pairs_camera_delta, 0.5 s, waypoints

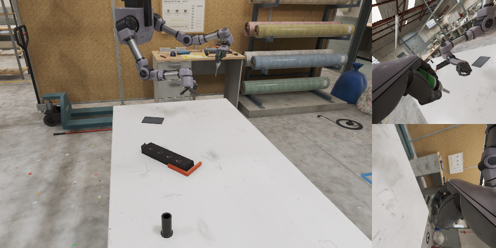R 73 -227 1921, 56 51 66, -32 -60 74, 0, tips 15 40 108, 21 51 110, 5 44 66, -12 41 59, -27 39 53. L 242 -469 1945, -19 98 11, 36 -4 93, 27, tips 15 -25 124, 22 -67 125, 5 -68 125, -12 -43 56, -28 -40 51. Base. Camera 831, 2 -89 -45

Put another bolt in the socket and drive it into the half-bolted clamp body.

R: position x=+95 y=-51 z=+25 rotation rx=+5.6 ry=+4.6 rz=-9.4 grip=+1 thumb thumb_x=+1 thumb_y=+5 thumb_z=-2 index index_x=+0 index_y=-4 index_z=-2 middle middle_x=+0 middle_y=+0 middle_z=+0 ring ring_x=+0 ring_y=+0 ring_z=+1 little little_x=+0 little_y=+0 little_z=+0 | L: position x=+0 y=-1 z=-1 grip=-15 thumb thumb_x=+4 thumb_y=-30 thumb_z=-11 index index_x=+0 index_y=+16 index_z=-5 middle middle_x=-1 middle_y=+16 middle_z=-7 ring ring_x=+0 ring_y=+1 ring_z=+0 little little_x=+0 little_y=+1 little_z=+1 | base forward=+0 left=+0 turn_left=+0.0
